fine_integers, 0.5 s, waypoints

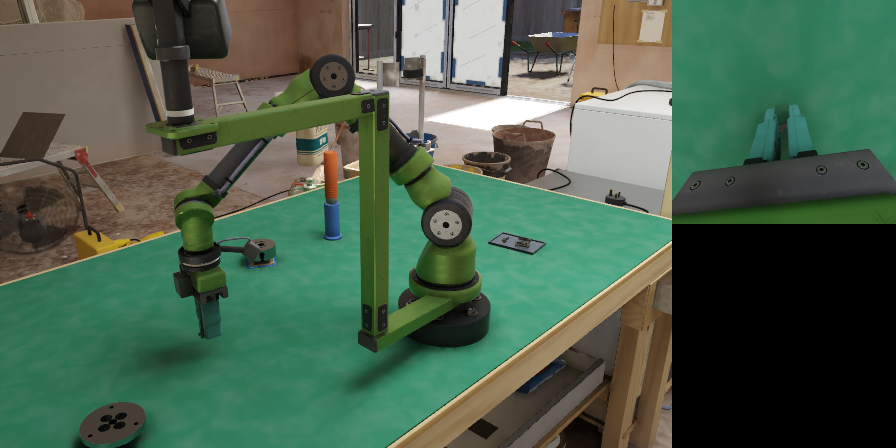R 228 363 49, -1 -1 -100, -98 19 0, 15. Camera -605 806 596, 69 -62 -37, -68 -74 -3
22804,36292,4859,19953,-24085,121,1499

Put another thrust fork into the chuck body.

32245,25071,6689,24151,-17724,2773,0
